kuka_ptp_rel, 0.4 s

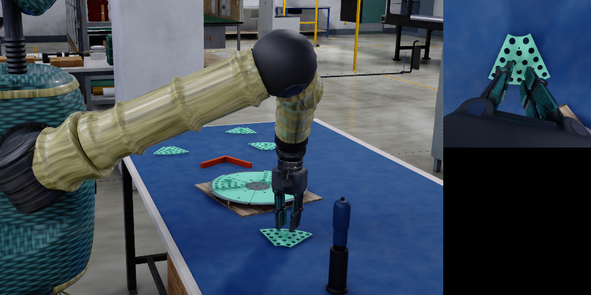R joints 120 26 50 109 -70 -59 23, 686 -47 43, 0 1 -100, -70 71 1, 24. Torso joints 505. Base. Camera 107 -1346 646, 28 92 -27, 96 -29 0

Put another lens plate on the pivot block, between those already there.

PTP_REL {A1 -0.90, A2 -0.20, A3 -0.24, A4 -0.18, A5 -0.95, A6 0.35, A7 0.78}
